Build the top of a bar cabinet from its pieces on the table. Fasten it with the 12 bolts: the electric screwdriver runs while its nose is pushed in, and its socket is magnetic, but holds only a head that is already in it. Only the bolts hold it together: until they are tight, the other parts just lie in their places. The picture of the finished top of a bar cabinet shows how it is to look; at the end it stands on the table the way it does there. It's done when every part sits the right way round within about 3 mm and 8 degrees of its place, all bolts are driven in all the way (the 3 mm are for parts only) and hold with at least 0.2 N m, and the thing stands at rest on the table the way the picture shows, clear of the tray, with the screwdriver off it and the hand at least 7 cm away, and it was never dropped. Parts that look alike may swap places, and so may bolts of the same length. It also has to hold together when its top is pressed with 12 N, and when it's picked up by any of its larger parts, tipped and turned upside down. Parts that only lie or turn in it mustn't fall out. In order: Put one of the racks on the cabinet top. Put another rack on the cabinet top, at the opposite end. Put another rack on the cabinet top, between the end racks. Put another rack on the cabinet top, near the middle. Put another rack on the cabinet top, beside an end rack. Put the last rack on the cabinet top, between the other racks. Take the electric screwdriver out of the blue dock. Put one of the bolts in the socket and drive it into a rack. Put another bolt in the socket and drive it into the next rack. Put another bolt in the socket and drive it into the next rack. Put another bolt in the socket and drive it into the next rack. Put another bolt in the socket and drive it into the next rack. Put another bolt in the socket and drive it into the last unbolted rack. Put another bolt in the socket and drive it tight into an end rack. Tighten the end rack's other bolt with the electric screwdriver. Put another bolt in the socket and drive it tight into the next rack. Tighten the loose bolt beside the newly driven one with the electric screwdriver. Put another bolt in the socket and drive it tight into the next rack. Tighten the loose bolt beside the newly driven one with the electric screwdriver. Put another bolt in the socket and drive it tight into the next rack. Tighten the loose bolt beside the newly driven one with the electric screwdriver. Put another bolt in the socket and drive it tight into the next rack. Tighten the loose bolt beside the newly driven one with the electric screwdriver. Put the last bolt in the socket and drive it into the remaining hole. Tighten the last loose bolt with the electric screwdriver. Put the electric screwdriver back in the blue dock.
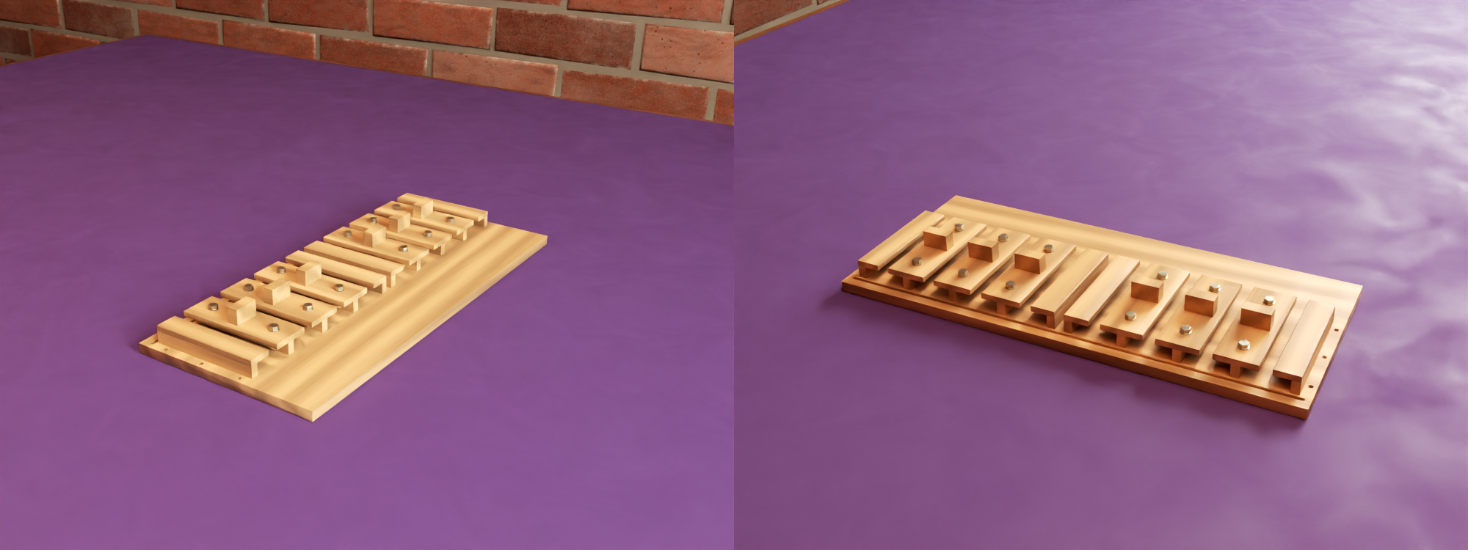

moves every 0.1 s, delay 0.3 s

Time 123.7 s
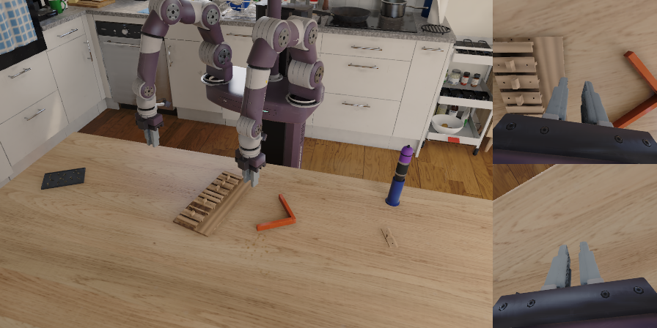C536 R410696559500600499587500450018e434577581 L509703505503600507573503431024e521580522

L549497478499512501500
L549497478498511501500
R500499501 L549498477498511501500
L549499476498511501500
